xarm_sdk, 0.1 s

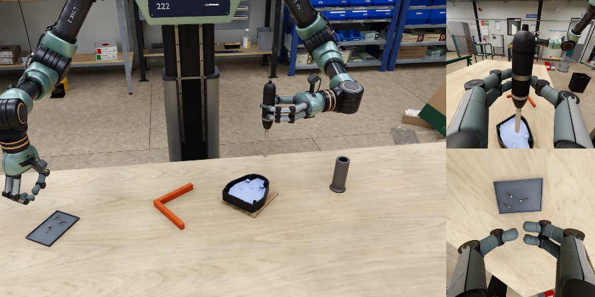R 443 -436 95, 0 0 -100, 86 -51 0, 7, tips 0 -12 129, 12 11 130, -12 11 130. L 387 179 279, 19 -98 -1, -98 -19 0, 24, tips 0 22 145, 12 -19 146, -12 -20 146. Base. Camera 1280 -53 720, -85 11 -52, 12 99 0
right.set_servo_cartesian([443.0, -436.0, 95.0, -179.9, -0.1, 59.6])
right.set_gripper_position(44)
right.move_thumb(0.0, -12.2, 129.5)
right.move_index(11.5, 11.5, 130.3)
right.move_middle(-11.5, 11.4, 130.5)
left.set_servo_cartesian([386.8, 178.9, 279.4, -173.5, -89.6, -85.7])
left.set_gripper_position(163)
left.move_thumb(0.0, 21.8, 144.5)
left.move_index(11.5, -19.3, 146.1)
left.move_middle(-11.5, -19.7, 146.1)
base.move(0.0, 0.0, 0.0)

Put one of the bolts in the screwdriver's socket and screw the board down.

right.set_servo_cartesian([442.7, -432.6, 96.9, -180.0, 0.1, 59.6])
right.set_gripper_position(45)
right.move_thumb(0.0, -12.2, 129.9)
right.move_index(11.5, 11.7, 130.7)
right.move_middle(-11.5, 11.3, 131.0)
left.set_servo_cartesian([386.3, 183.1, 279.1, -190.8, -89.7, -68.4])
left.set_gripper_position(66)
left.move_thumb(0.0, -5.4, 131.2)
left.move_index(11.5, 2.5, 138.0)
left.move_middle(-11.5, 3.0, 136.4)
base.move(-0.1, 1.5, 0.0)
